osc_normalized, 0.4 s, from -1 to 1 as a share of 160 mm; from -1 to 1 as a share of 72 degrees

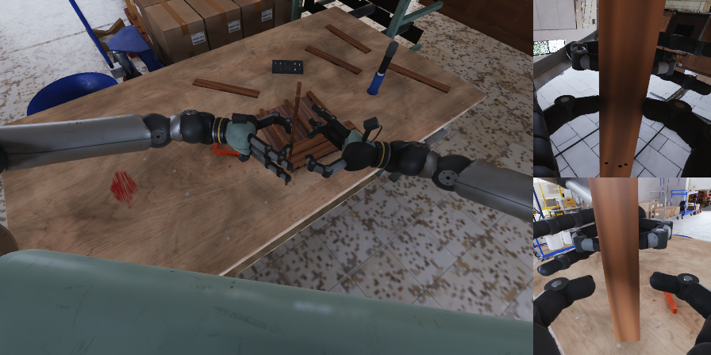R 474 -35 271, 2 100 0, 100 -2 0, 48, tips 0 -33 129, 23 103 129, 0 32 130, -23 103 129. L 474 -1 290, -3 -100 0, 100 -3 0, 34, tips 0 27 129, 23 -89 140, 0 -25 130, -23 -89 140. Base. Camera 122 9 699, 51 7 -86, 14 -99 0

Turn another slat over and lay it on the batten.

[0.001, -0.004, 0.000, 0.000, 0.000, 0.000, 0.23, 0.000, 0.000, 0.000, 0.000, 0.000, 0.000, 0.000, 0.000, 0.000, 0.000, 0.000, 0.000, 0.002, -0.005, 0.001, 0.000, 0.000, 0.000, 0.69, 0.000, 0.000, 0.000, 0.000, 0.000, 0.000, 0.000, 0.000, 0.000, 0.000, 0.000, 0.000, 0.288, -0.271, 0.181]
